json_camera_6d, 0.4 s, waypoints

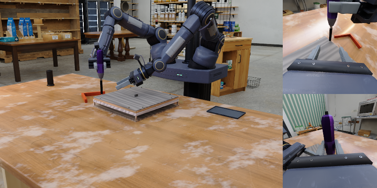R -198 -131 1332, 20 30 -93, -98 6 -19, 31. L -111 -43 1364, -89 44 10, -2 -27 96, 64. Base. Camera 431, 0 -96 -27
{"right": {"position": [-0.198, -0.131, 1.332], "rotation": [-0.001, -0.953, -0.303, -0.980, 0.060, -0.188], "gripper": 0.031}, "left": {"position": [-0.111, -0.043, 1.364], "rotation": [-0.456, -0.853, -0.254, -0.024, -0.274, 0.962], "gripper": 0.064}, "base": [0.000, 0.000, 0.000]}

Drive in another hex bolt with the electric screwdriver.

{"right": {"position": [-0.196, -0.129, 1.333], "rotation": [0.002, -0.953, -0.302, -0.980, 0.058, -0.188], "gripper": 0.000}, "left": {"position": [-0.111, -0.043, 1.363], "rotation": [-0.456, -0.853, -0.254, -0.024, -0.273, 0.962], "gripper": 0.064}, "base": [0.000, 0.000, 0.000]}
